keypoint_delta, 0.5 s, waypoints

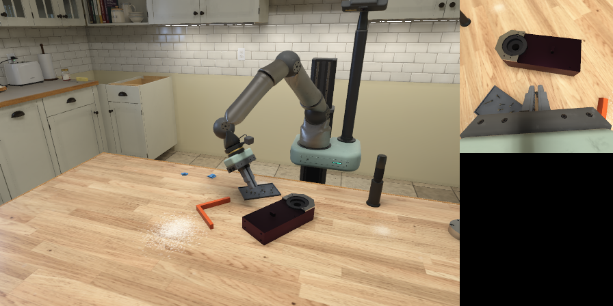R 71 515 945, 43 83 -36, -64 0 -77, 6. Base. Camera 608, -1 38 92, 100 2 0

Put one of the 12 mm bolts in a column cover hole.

R462546436546416437552416447 B500500500
